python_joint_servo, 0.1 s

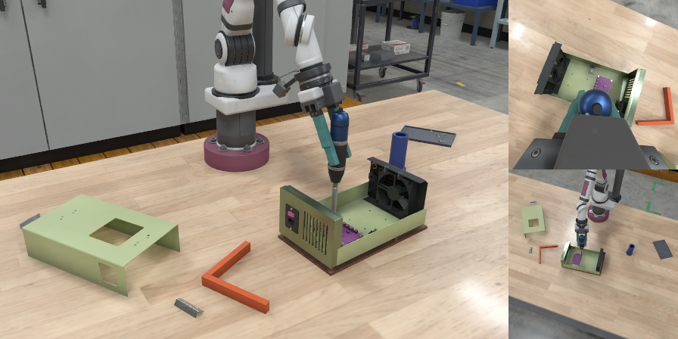R joints 5 13 125 23 24 -56, 404 10 165, 39 15 -91, 34 -94 -1, 33. Camera 1120 -579 583, -78 44 -44, 49 87 0
arm.servo_j([0.081, 0.235, 2.178, 0.403, 0.427, -0.981])
arm.gripper.move(0.033)

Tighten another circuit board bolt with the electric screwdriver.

arm.servo_j([0.081, 0.248, 2.184, 0.432, 0.409, -1.002])
arm.gripper.move(0.000)
